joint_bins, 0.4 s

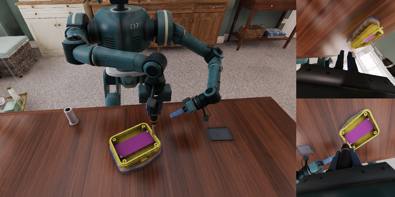R joints 98 -12 -92 54 -80 92 66, 485 119 1004, -1 0 -100, 0 -100 0, 30. L joints 16 64 -31 101 117 -67 49, 385 231 855, -1 -80 -59, 65 -46 61, 12. Torso joints 384. Base. Camera 897 65 1462, -73 6 -68, 8 100 0

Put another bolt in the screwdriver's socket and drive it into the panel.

124 126 126 124 126 125 125 0 144 131 127 117 95 107 64 27 128 128 128 128
